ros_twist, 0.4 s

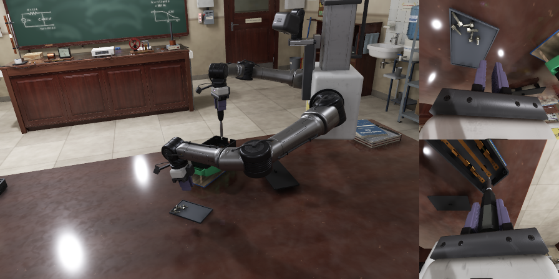R 498 -9 295, 0 0 -100, 55 -84 0, 29. L 579 387 95, -19 -8 -98, -13 -99 11, 15. Base. Camera 248 1432 779, 19 -89 -41, -98 -19 -6

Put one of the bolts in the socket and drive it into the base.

right_twist: {linear: {x: 0.003, y: 0.000, z: -0.066}, angular: {x: 0.00, y: 0.00, z: 0.00}}
right_gripper: {position: 0.000}
left_twist: {linear: {x: 0.072, y: 0.060, z: -0.039}, angular: {x: 0.18, y: -0.42, z: -0.36}}
left_gripper: {position: 0.014}
cmd_vel: {linear: {x: 0.000, y: 0.000}, angular: {z: 0.000}}
